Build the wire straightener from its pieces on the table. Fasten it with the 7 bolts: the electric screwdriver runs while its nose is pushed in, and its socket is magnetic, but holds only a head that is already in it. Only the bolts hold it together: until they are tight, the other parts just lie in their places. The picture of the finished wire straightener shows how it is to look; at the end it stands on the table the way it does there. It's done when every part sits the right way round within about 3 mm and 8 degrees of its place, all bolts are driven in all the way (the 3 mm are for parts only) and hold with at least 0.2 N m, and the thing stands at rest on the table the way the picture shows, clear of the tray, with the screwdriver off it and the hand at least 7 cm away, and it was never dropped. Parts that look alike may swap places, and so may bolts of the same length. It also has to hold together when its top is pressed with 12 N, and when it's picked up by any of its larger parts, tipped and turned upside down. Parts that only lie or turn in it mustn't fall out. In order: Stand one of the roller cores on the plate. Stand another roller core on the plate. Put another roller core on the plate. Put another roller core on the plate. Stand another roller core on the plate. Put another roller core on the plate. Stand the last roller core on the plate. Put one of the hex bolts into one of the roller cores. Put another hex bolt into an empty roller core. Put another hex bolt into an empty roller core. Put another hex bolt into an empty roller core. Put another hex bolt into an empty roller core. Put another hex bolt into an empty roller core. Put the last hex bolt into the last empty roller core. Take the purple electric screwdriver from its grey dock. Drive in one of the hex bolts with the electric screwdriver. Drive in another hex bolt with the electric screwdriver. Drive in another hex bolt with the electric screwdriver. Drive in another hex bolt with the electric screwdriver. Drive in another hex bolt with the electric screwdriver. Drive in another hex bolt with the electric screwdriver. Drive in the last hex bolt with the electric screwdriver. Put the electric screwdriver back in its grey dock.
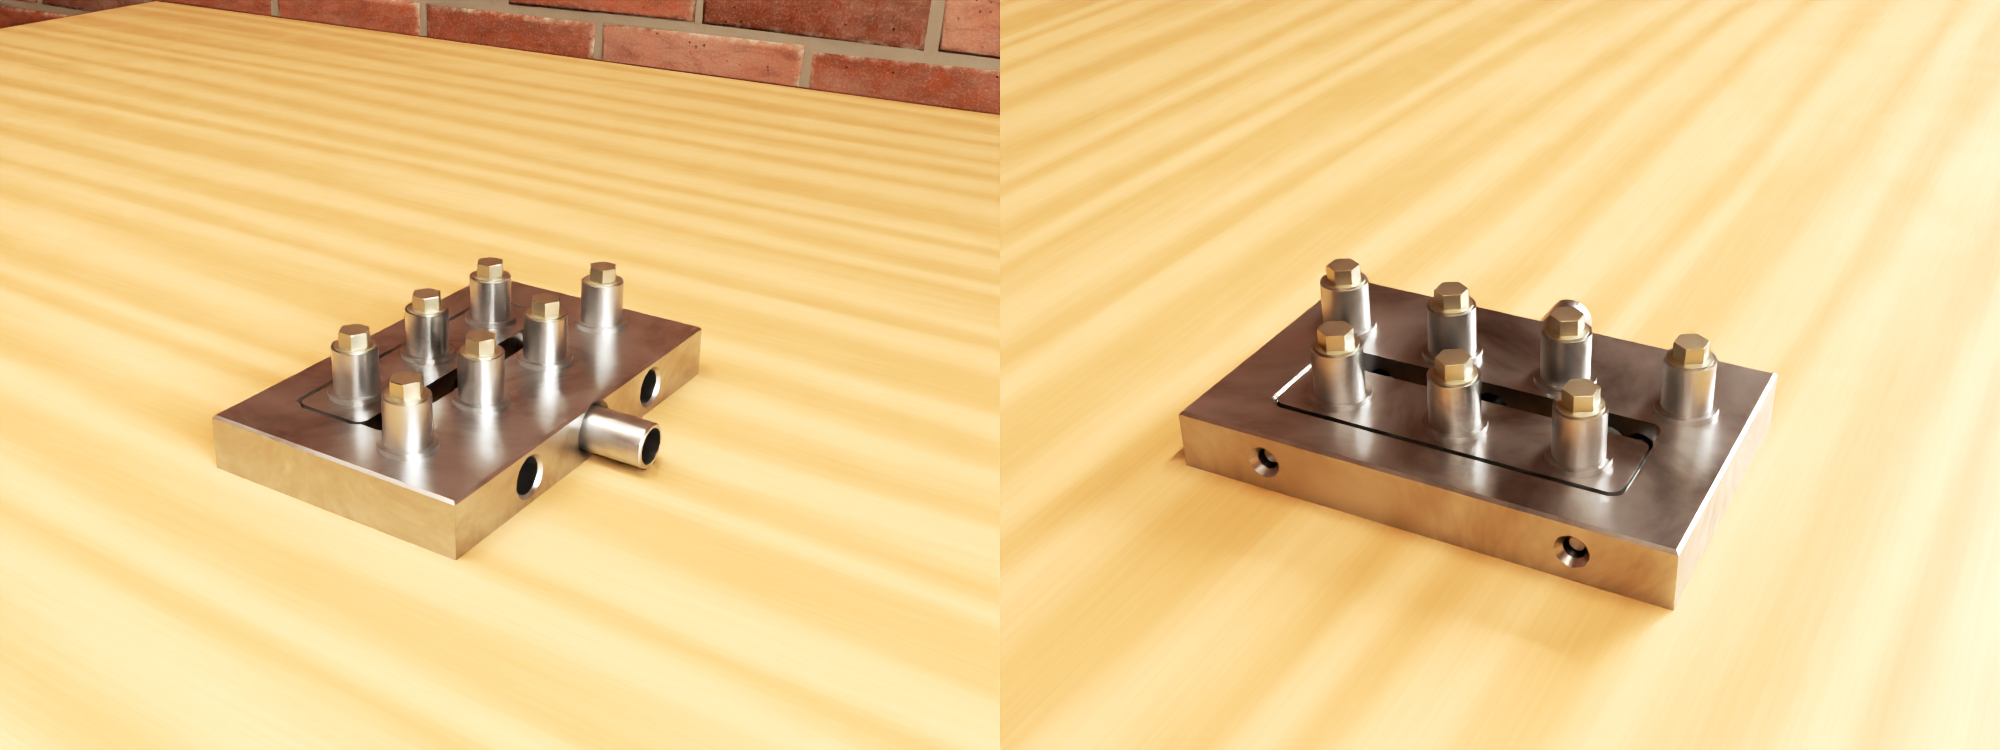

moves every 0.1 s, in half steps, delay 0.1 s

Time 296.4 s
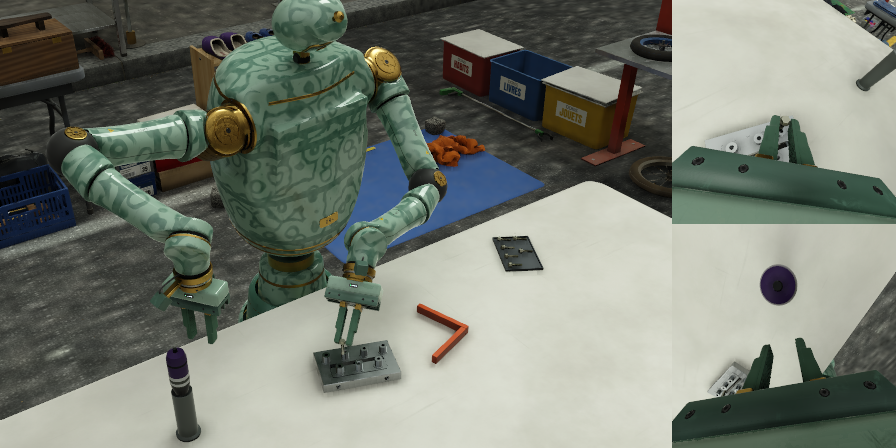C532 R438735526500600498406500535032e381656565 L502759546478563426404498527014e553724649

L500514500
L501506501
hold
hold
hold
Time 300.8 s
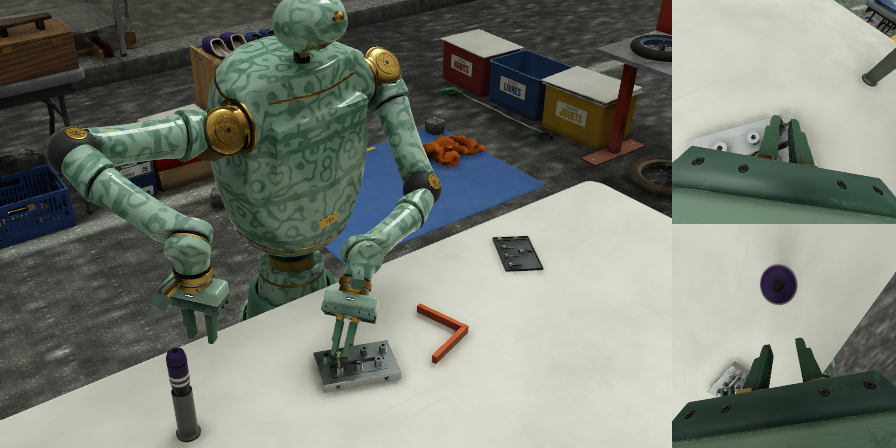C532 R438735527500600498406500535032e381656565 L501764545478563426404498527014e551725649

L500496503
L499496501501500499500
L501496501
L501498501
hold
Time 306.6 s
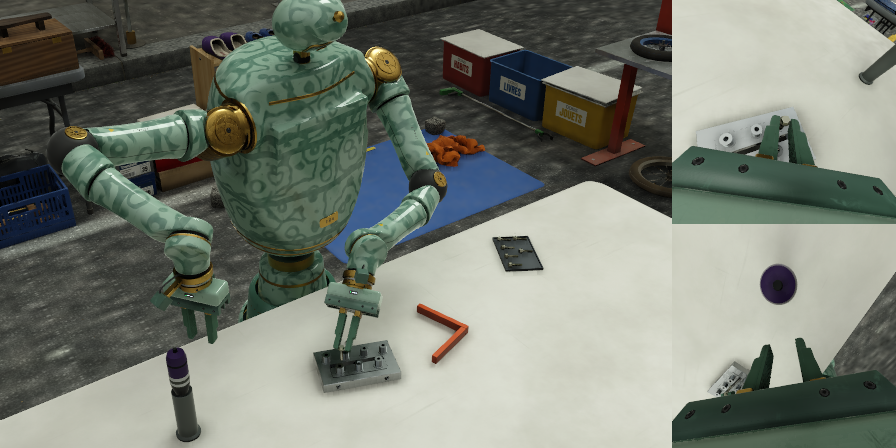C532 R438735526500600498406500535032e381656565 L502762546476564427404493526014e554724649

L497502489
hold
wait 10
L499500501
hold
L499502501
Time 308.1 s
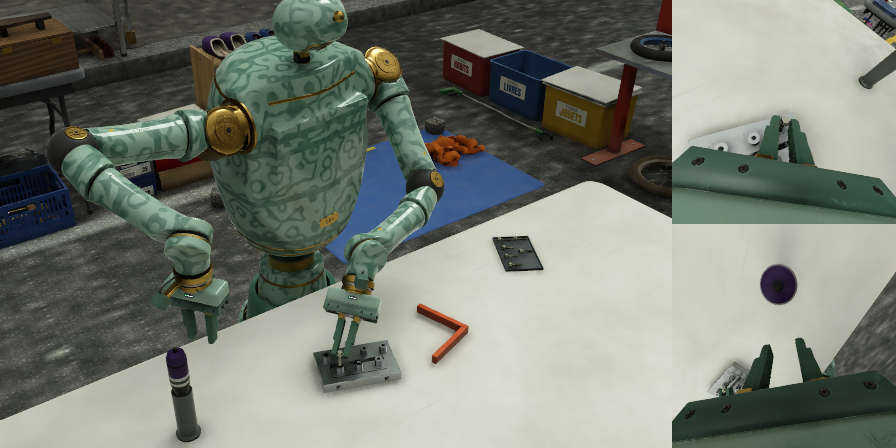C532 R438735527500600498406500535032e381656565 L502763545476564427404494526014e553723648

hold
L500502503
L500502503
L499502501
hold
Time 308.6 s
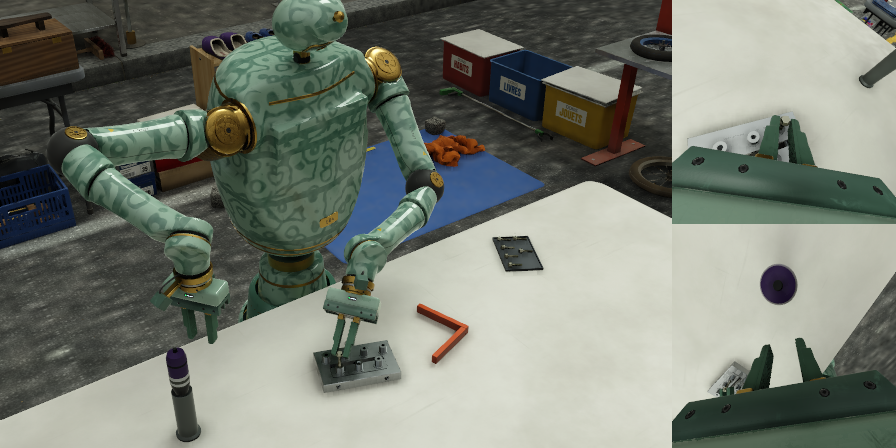C532 R438735527500600498406500535032e381656565 L502764545476564427404494526014e553723648

L499502501
hold
L500502500
L500504500
L499508501
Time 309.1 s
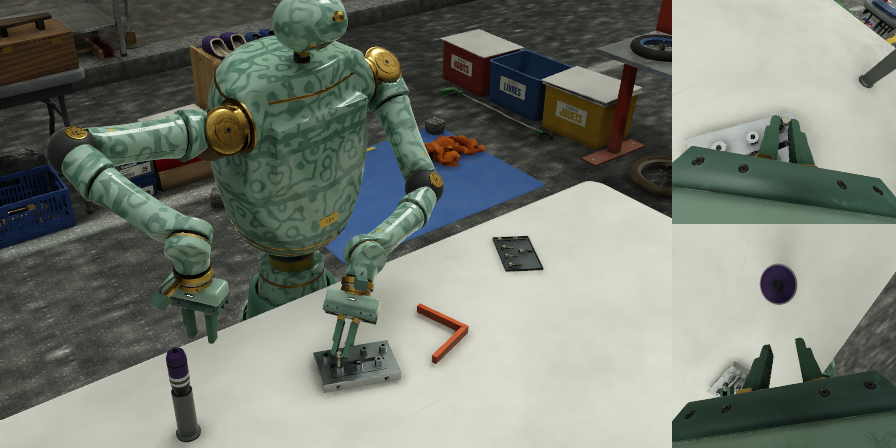C532 R438735527500600498406500535032e381656565 L501764545476564427404494526014e553724648

L499510501
L501514501
L500500500
hold
hold
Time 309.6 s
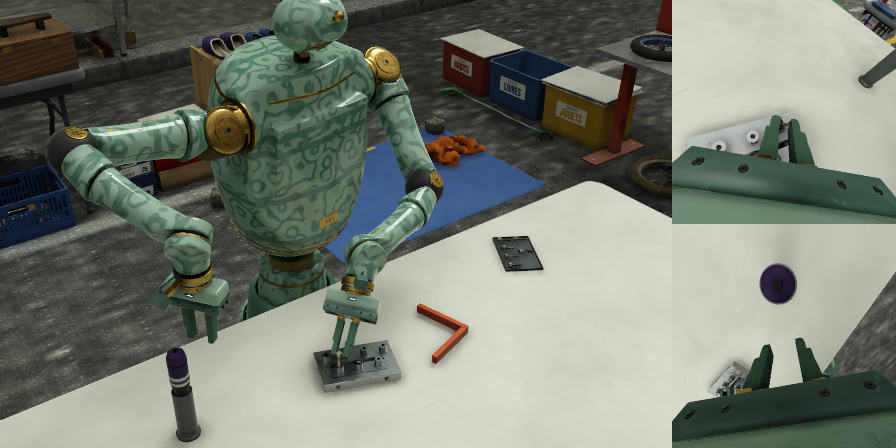C532 R438735526500600499406500535032e381656565 L501764545476564427404493526014e553723648

hold
hold
hold
hold
hold
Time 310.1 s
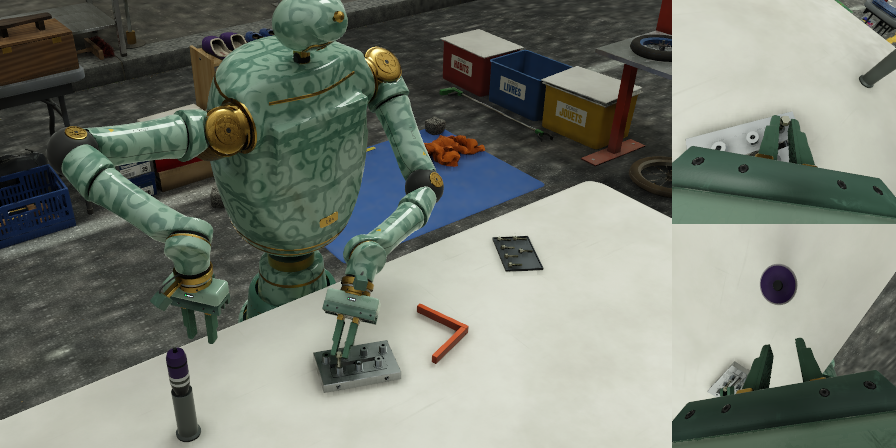C532 R438735527500600498406500535032e381656565 L501764545476564427404494526014e553723648

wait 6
L500496500
L500494500
hold
hold
L501498501
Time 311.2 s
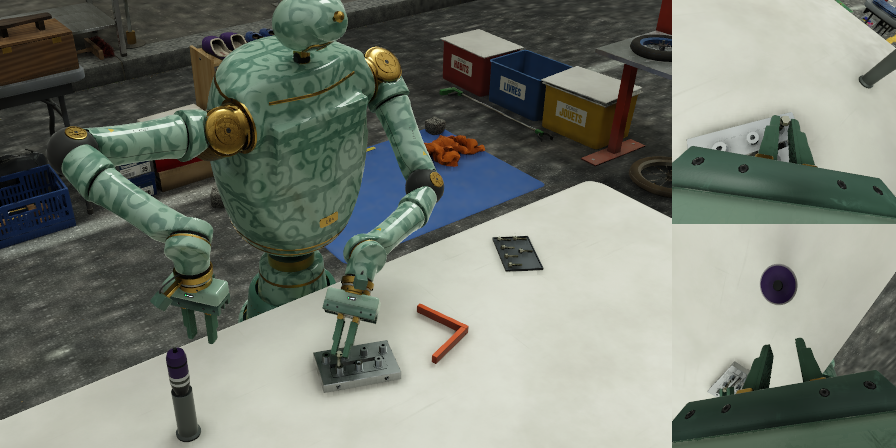C532 R438735527500600498406500535032e381656565 L501763545476564427404494526014e553723647

L501500501
hold
L501502501
hold
L500502500
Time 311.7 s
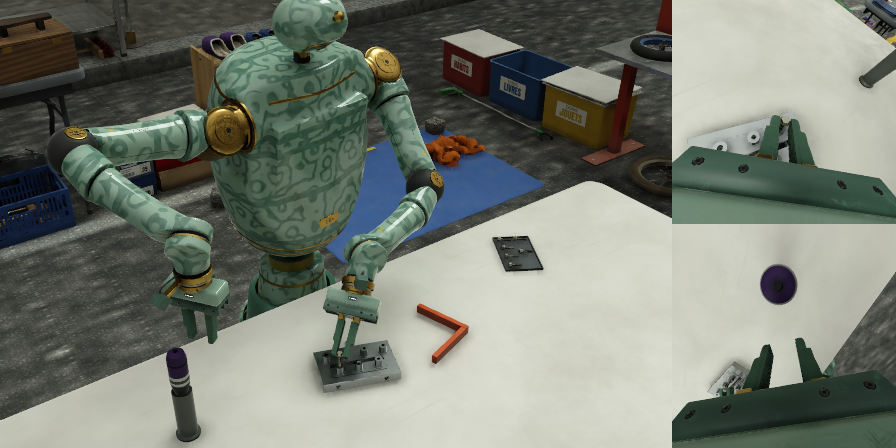C532 R438735527500600498406500535032e381656565 L502763545476564427404494526014e553723648

L500502500
L499502501
L501504501
L501506501
L499508501
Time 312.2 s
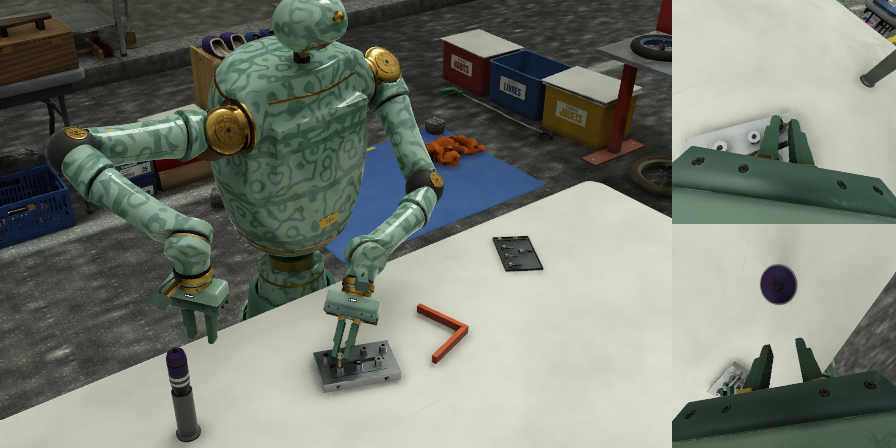C532 R438735527500600498406500535032e381656565 L502765545476564427404494526014e553723648

L499510501
L499510501
L501508501
L501508501
L500508500
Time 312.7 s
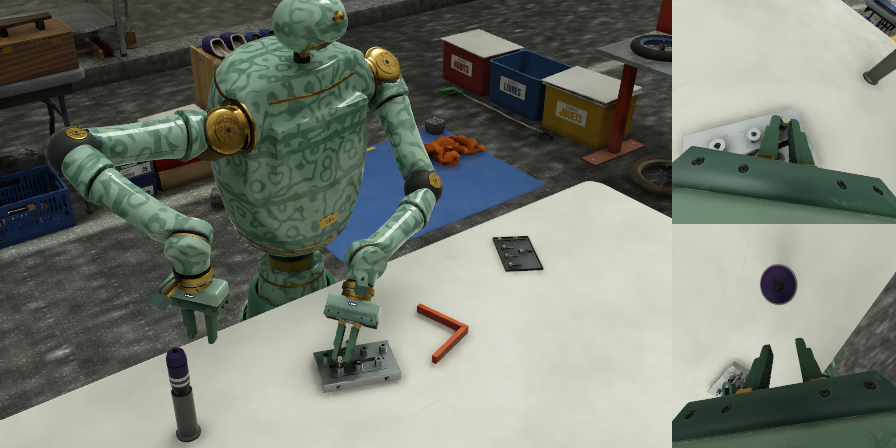C532 R438735527500600498406500535032e381656565 L502768546476564427404494526014e552724648

L497506500
L499504501
hold
hold
hold
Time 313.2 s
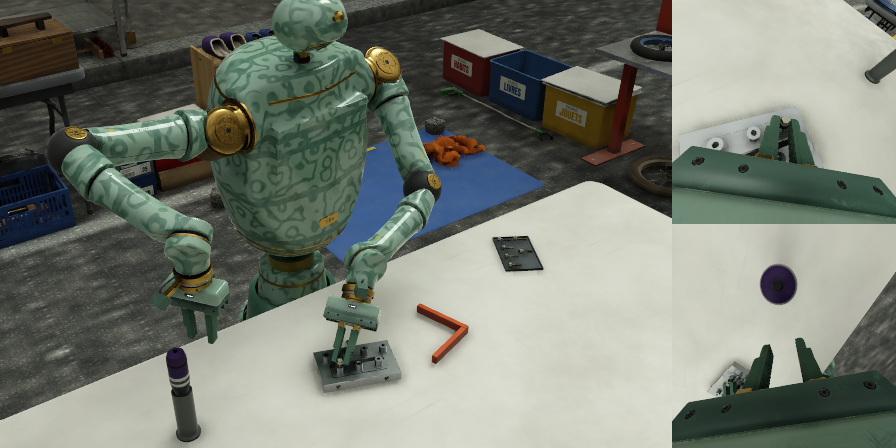C532 R438735527500600498406500535032e381656565 L502769546476564427404494526014e552724648

hold
hold
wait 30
L500500500500500500514
L500500500500500500508
hold
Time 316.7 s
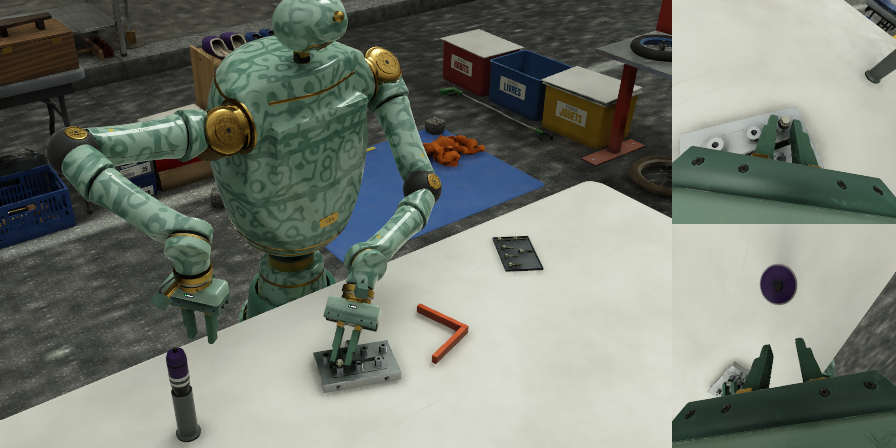C532 R438735527500600498406500535032e381656565 L502769545476564427404494526021e552724648

hold
hold
L500494500
L500490500
L500482500
L497470500
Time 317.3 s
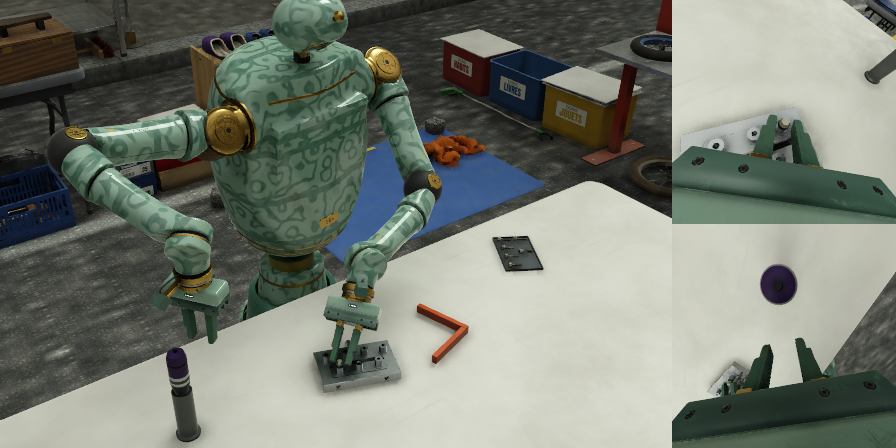C532 R438735527500600498406500535032e381656565 L502767545476564427404494526022e552724648

L497450503
L500426506
L509410511501500501500e530476495
L517404517503498503500
L533412532507490507500
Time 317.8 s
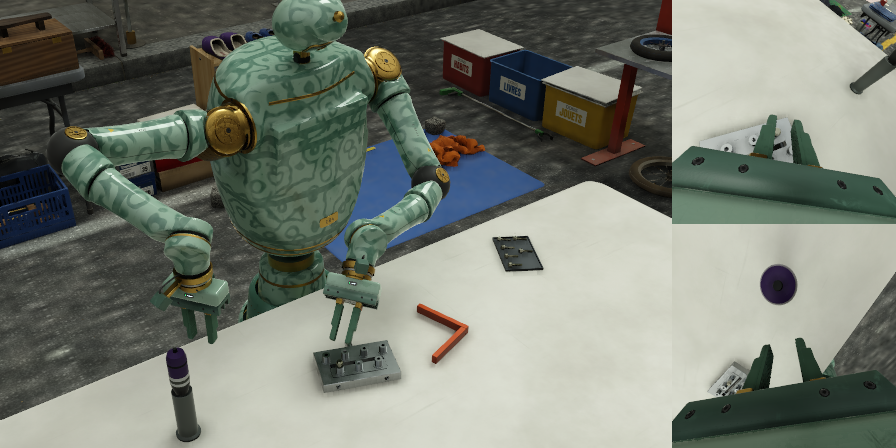C532 R438735527500600498406500535032e381656565 L504746548476564427404492526022e559718647

L548424549512480517500
L561444555517470525500
L568464554523458533500
L566478552526450539500e528508535
L560486553528446540500
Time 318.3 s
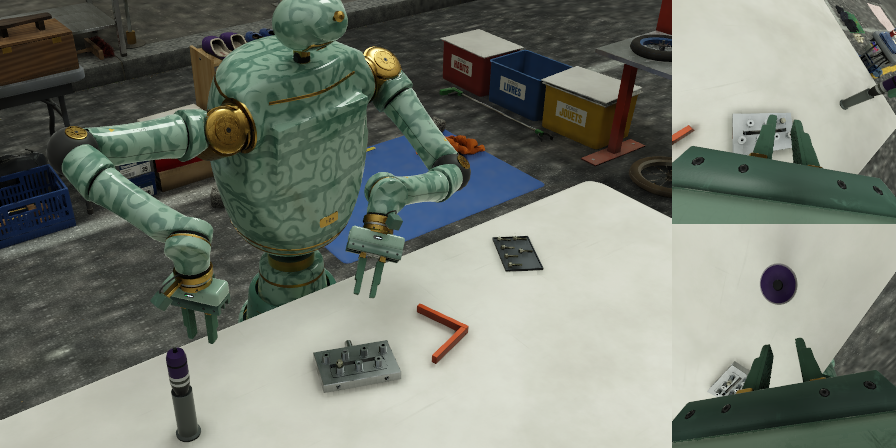C532 R438735527500600499406500535032e381656565 L520732562481571432407465490022e571717656

L559490551526442539500
L560496550526438539500
L559498551526436539500
L558496553525436538500
L558498553522434535500e522500529
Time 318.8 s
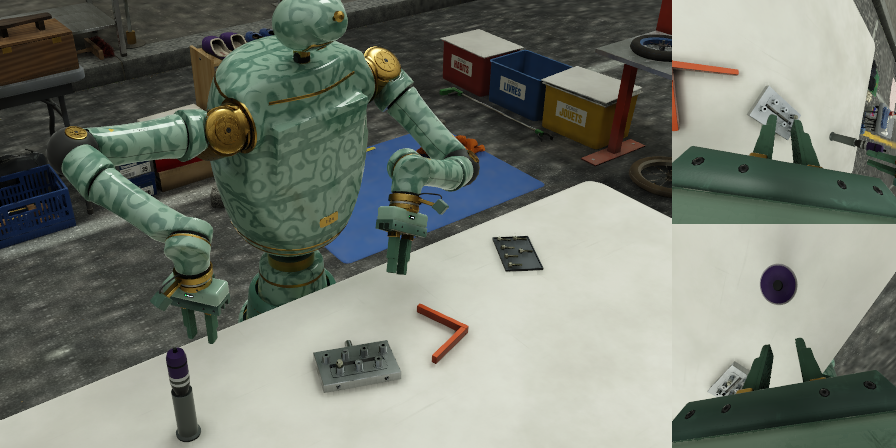C532 R438735527500600499406500535032e381656565 L537730576489580441447445435022e578718664

L556502551520430534500
L553506548520428534500
L550504548518428534500
L552506550515428531500
L555506550515426528500
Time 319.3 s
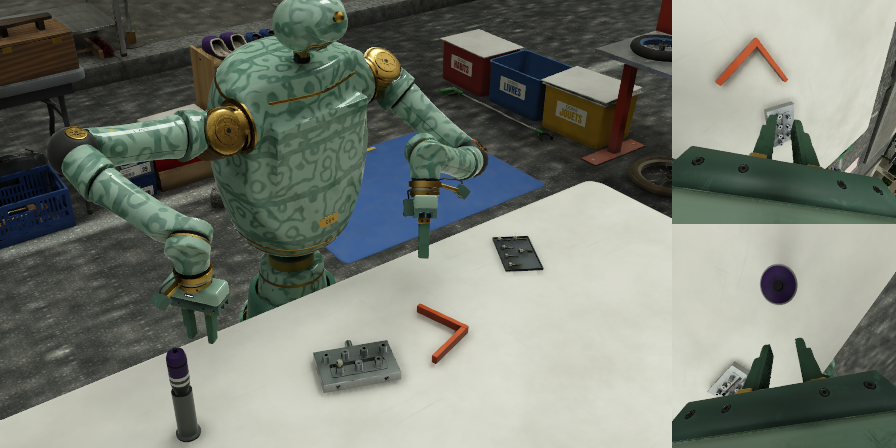C532 R438735526500600498406500535032e381656565 L550731589498587450510450414022e584716673

L555508550515424528500e525482532
L552508547512424525500
L552508547510422524500
L550506548510422521500
L549508547507422518500e520476531
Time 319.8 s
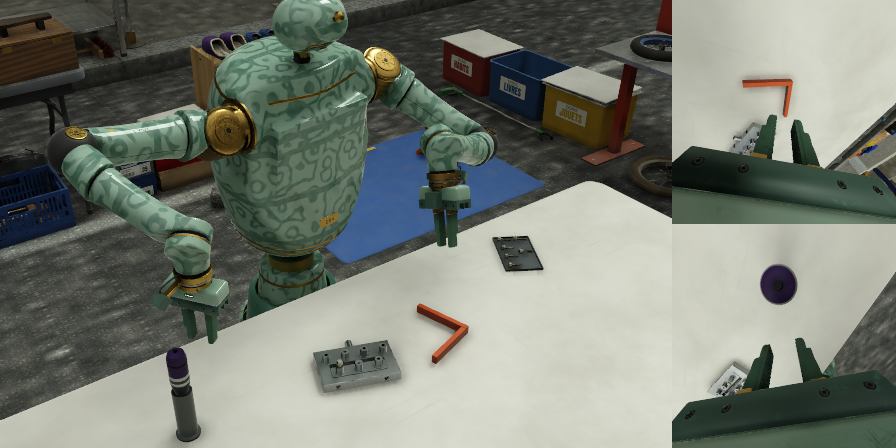C532 R438735527500600498406500535032e381656565 L565733602508592462576470443022e592709683

L550510546505422515500
L552512544503422514500
L552514544502422513500
L552516544499420510500e512484534
L552518544497420509500
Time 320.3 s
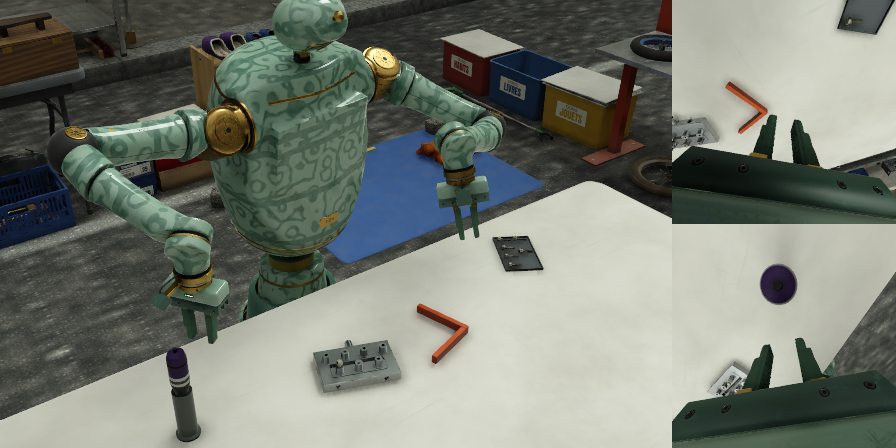C532 R438735527500600499406500535032e381656565 L579737615519595475598483512022e596704692

L550518546497422506500
L549516547494422503500
L548518549493420502500
L548522549492422500500e501496531
L548524549491422497500
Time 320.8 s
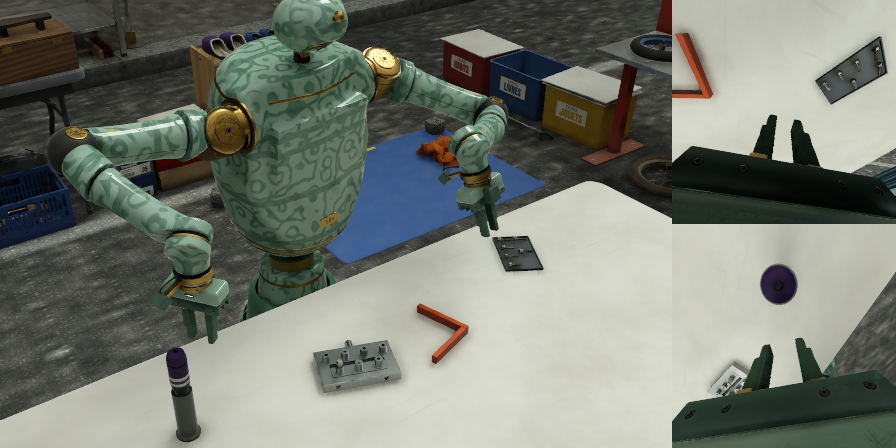C532 R438735527500600498406500535032e381656565 L592742628530595489562490578022e598700702

L548526549490424496500
L549532547489426492500
L549544547487430490500
L543558542490446493500
L533570532493464493500
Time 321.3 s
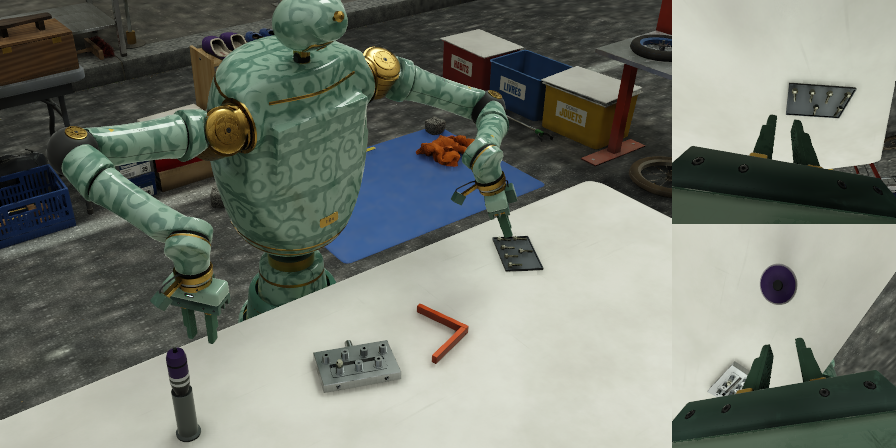C532 R438735527500600498406500535032e381656565 L606754641538592504493499600022e597701710

L520568522496480496500
L509558511
L503542503
L501528501
L500514500
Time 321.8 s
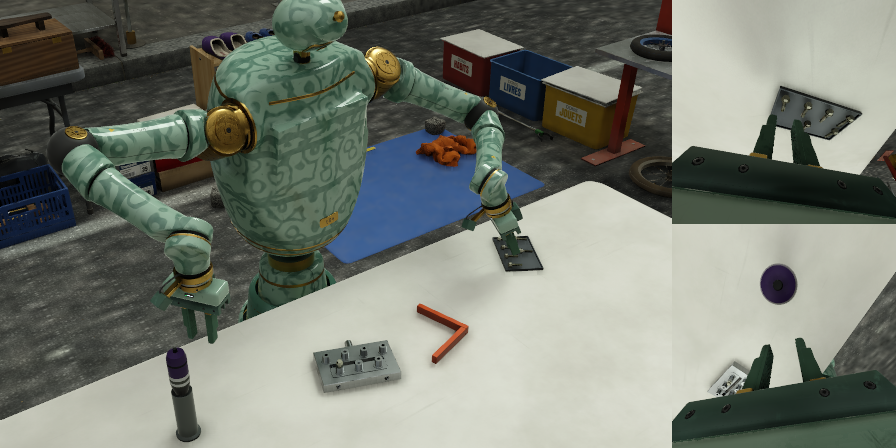C532 R438735527500600498406500535032e381656565 L609768644539592506484501599022e594707712

hold
hold
hold
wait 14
L500500500500500497500
L500502500496498493500
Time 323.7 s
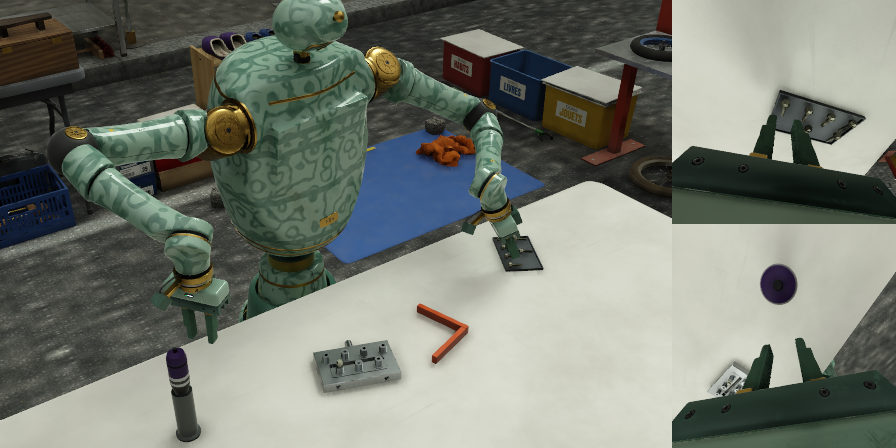C532 R438735527500600498406500535032e381656565 L610769644541591505484502599022e594707712

L500506500491496486500
L501508501493496487500
L501510499494498492500
L501510499496500493500
L501510501497500494500
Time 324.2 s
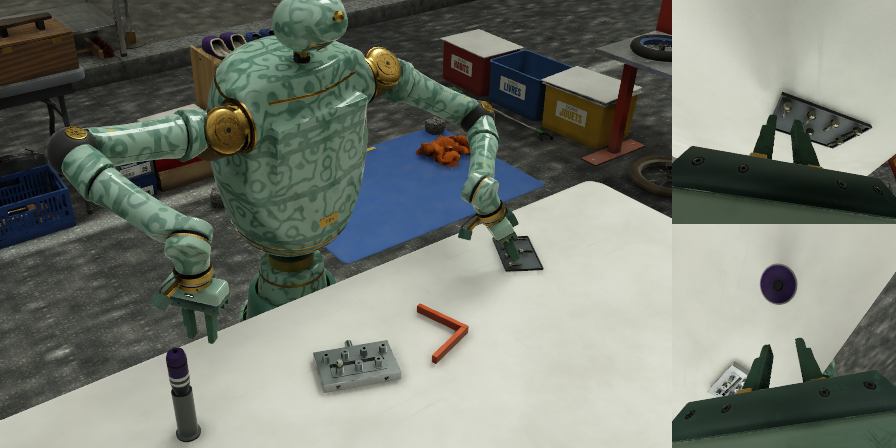C532 R438735527500600498406500535032e381656565 L610772644549587501483509598022e592709713

L500510500497498494500
L501510499497498494500
L501510499497500494500
L500510500496500496500
L500510500496498496500
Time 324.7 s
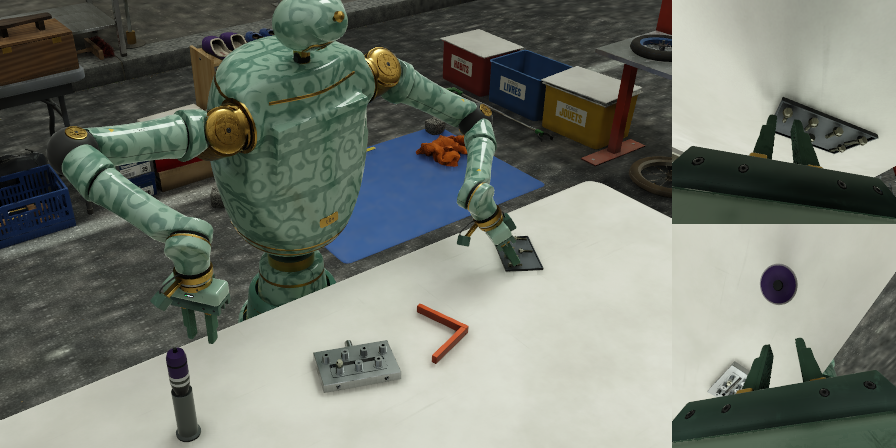C532 R438735527500600498406500535032e381656565 L610775644553585499482513598022e591711714

L500510500
L500510500
L501510501
L501506501
L500502500
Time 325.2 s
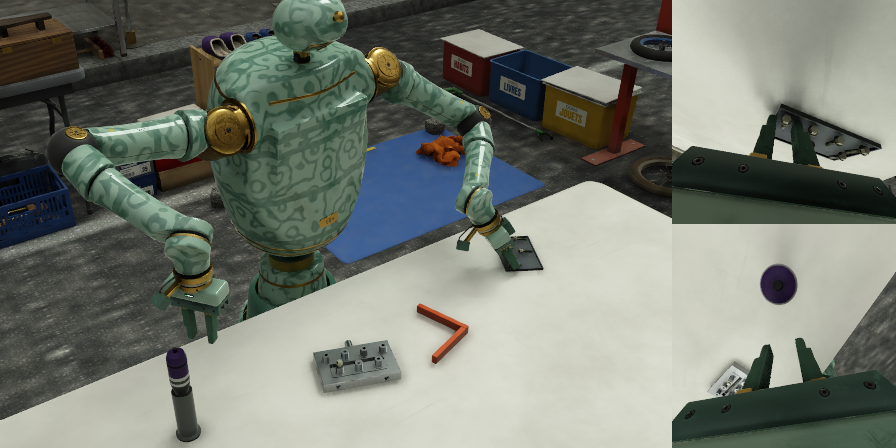C532 R438735527500600498406500535032e381656565 L610778644554584499482513597021e591712713

L500500500
hold
hold
hold
hold
hold
L500500500500500500479
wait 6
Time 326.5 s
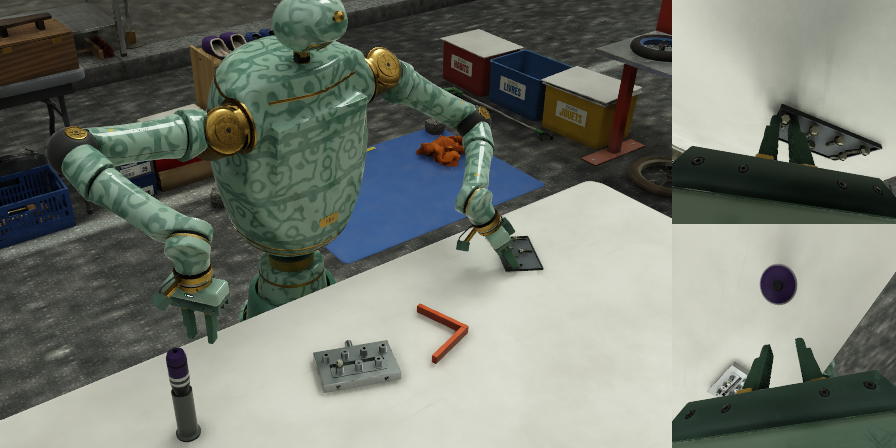C532 R438735527500600498406500535032e381656565 L610778644554584499482513597014e591712713

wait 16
L499498501
L499492501
L499476501
L497450500
L489430495500502500500
L478416482501502501500
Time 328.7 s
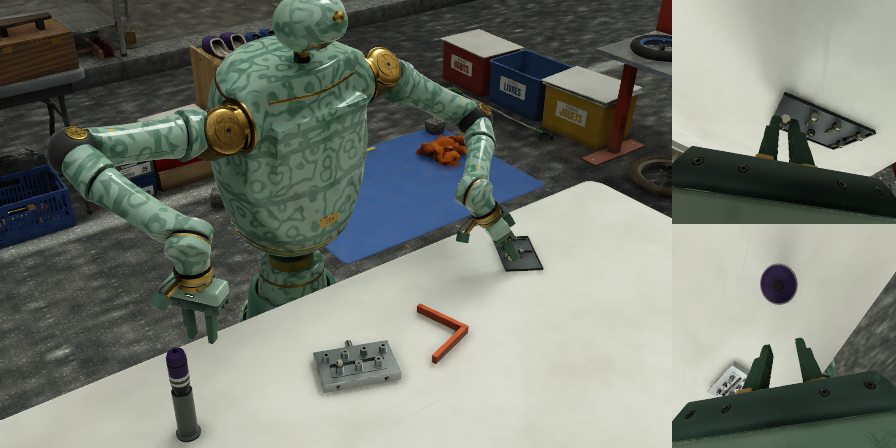C532 R438735527500600498406500535032e381656565 L609768643554584498482514597014e592709715

L467418465506510503500
L452436449511528503500
L442458439517546502500
L441472438521558504500
L441482440523566502500e503496445
